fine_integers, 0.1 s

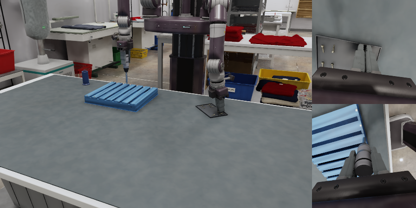R 305 -241 177, 0 -1 -100, -100 9 0, 33. L 421 342 21, -16 16 -97, 72 69 -1, 6. Base. Camera 1628 515 532, -85 -36 -38, -39 92 0
30542,-24112,17692,21124,-23133,54,3305,42097,34194,2107,-11532,-26887,-1253,579,0,0,0

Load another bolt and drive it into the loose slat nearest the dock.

30546,-24135,17517,21115,-23121,39,0,42189,34227,1904,-11530,-26883,-1277,789,-1,-1,0
